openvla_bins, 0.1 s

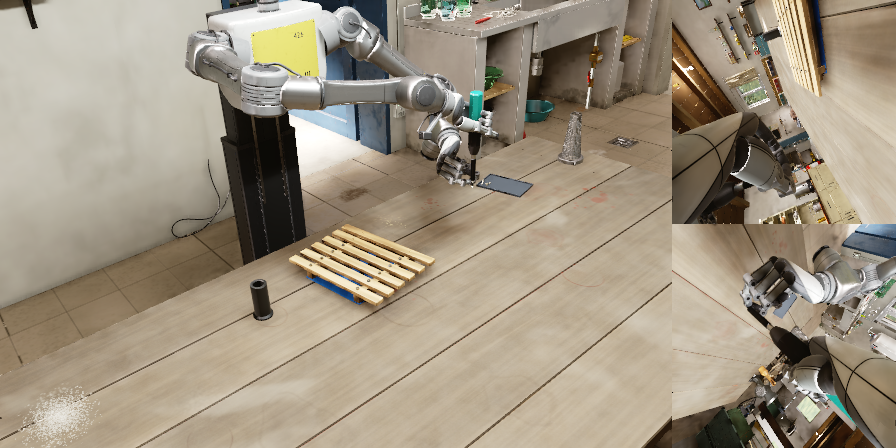R 392 -222 1422, 94 30 -16, 18 -4 98, 0, tips 25 83 120, 25 78 90, 5 49 78, -12 46 76. L 350 -108 1527, 63 57 -52, 76 -34 55, 0, tips 19 -43 122, 20 -56 123, 7 -49 67, -11 -47 60. Base. Camera 876, -7 -86 -50

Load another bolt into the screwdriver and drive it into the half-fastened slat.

129 127 129 128 124 126 0 128 128 128 128 128 128 128 128 128 128 128 128 128 128 128 128 128 128 0 128 128 128 128 128 128 128 128 128 128 128 128 128 128 128
